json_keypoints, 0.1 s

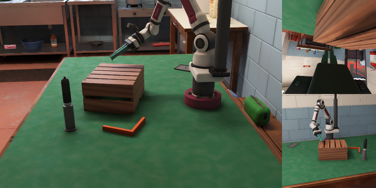R 420 -169 947, 83 28 -49, -32 95 -1, 6. Camera 329 1348 1376, -3 -92 -39, -100 4 -2
{"arm": {"points": [320.3, -202.1, 1005.4, 423.8, -180.9, 947.0, 415.4, -156.3, 946.8]}}

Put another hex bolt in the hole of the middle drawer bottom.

{"arm": {"points": [355.9, -167.9, 991.9, 463.9, -140.2, 946.4, 457.1, -121.4, 946.1]}}
